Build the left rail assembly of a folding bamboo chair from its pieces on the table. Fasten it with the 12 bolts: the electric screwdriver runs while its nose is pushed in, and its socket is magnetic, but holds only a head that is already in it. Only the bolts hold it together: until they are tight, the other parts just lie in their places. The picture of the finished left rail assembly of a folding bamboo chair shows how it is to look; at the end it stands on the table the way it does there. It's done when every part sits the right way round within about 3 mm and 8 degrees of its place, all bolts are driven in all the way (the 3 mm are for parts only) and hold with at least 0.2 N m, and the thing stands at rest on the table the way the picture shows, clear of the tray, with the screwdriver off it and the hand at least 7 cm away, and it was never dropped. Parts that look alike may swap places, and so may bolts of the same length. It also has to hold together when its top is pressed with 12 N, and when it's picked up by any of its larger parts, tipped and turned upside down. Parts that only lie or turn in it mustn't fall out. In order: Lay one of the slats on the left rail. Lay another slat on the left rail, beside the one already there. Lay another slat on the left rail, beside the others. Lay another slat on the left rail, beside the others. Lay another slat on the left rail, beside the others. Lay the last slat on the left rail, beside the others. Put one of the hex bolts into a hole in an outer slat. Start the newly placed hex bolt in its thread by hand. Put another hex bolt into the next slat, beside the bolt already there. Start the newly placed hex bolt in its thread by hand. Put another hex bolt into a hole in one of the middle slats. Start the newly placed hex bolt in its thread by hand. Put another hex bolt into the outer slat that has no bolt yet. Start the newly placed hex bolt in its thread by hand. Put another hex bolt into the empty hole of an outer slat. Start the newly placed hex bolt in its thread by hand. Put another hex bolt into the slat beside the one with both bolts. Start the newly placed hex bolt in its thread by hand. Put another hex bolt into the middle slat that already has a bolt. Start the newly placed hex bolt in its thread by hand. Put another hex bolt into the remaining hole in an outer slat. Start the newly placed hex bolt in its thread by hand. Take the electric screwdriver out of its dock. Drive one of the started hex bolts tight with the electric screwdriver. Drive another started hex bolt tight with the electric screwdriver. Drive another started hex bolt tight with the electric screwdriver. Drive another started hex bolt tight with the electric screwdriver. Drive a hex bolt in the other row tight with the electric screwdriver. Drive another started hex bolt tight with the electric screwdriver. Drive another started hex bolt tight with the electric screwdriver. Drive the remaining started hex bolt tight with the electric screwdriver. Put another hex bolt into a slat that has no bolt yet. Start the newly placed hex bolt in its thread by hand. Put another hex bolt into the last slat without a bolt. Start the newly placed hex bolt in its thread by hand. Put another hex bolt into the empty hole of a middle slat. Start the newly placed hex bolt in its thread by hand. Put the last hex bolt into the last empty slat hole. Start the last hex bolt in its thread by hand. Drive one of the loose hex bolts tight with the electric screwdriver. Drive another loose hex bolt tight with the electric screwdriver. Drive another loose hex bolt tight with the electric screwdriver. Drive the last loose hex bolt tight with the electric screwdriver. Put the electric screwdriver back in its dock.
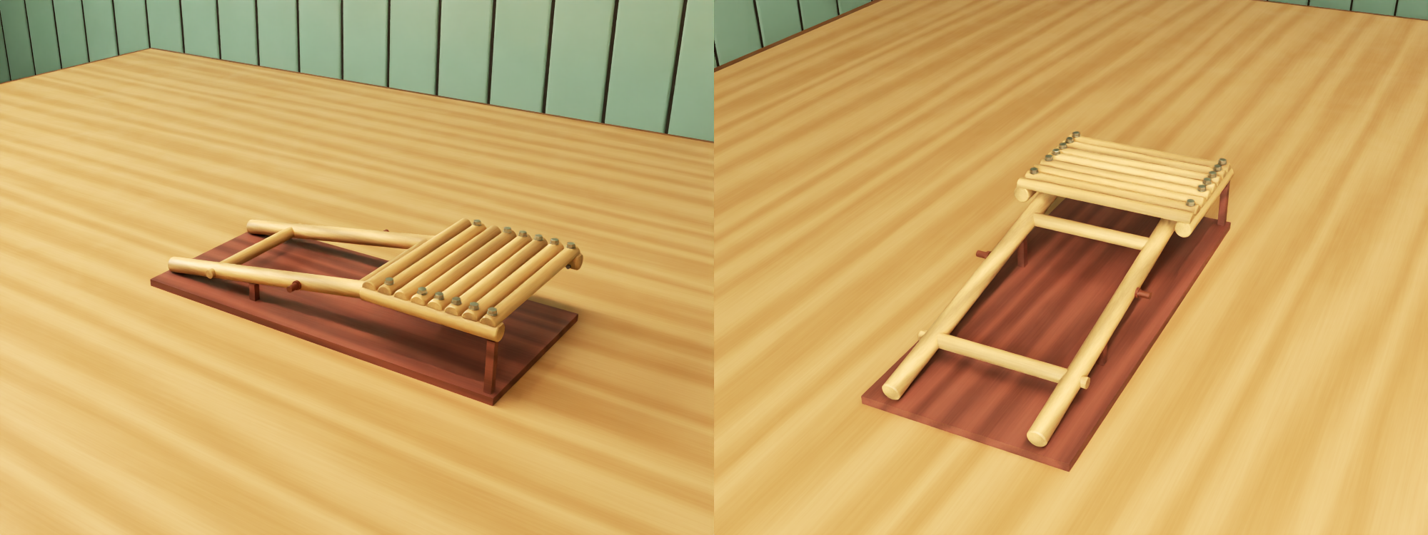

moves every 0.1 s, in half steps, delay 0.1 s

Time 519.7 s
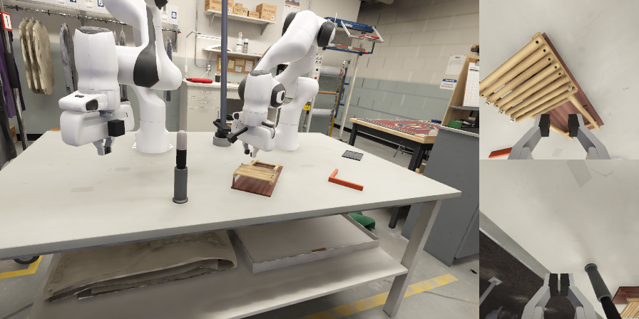C519 R418561410500600501528499596003e406444507 L519574477500600503433498574022e569454555

L587490495514428500500
L587496495516424502500
L587500495516422504500
L585502495513424505500
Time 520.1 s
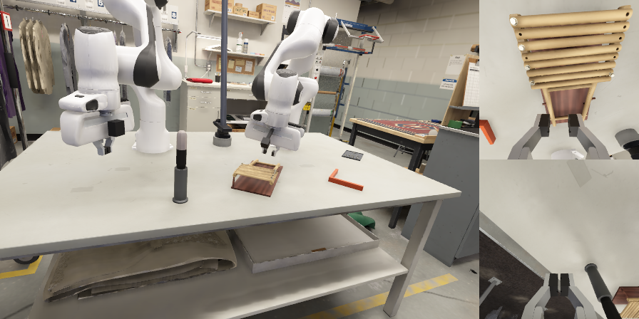C519 R418561410500600501528499596003e406444507 L537572476495599512405491529022e573451559

L587500493512424505500
L587498495511424507500
L587498497511424507500
L586498501512424505500
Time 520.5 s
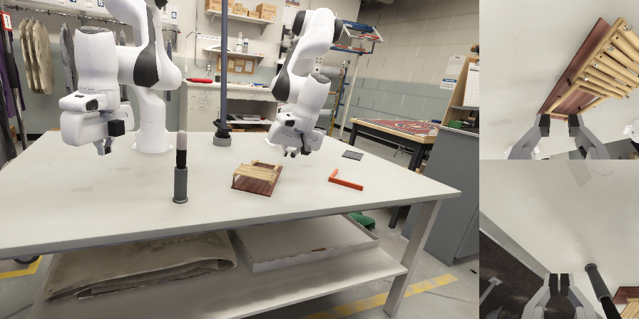C519 R418560410500600501528499596003e406444507 L555572476482597514405486472022e579450561

L586496503514424503500
L587496511516424504500
L586500519518424504500
L582500521518424504500
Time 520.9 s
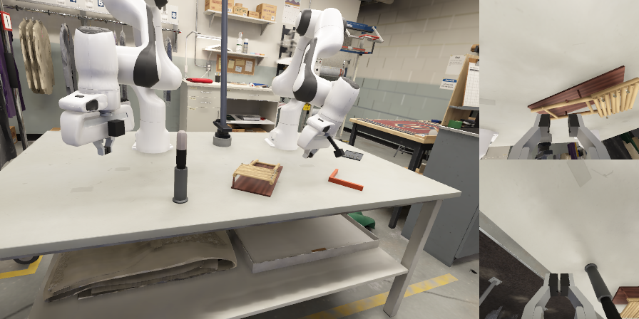C519 R418561410500600501528499596003e406444507 L573571478471595511436489424022e584448564

L580500521519424506500
L582502521519426510500
L584502521517426510500
L582500523517424510500
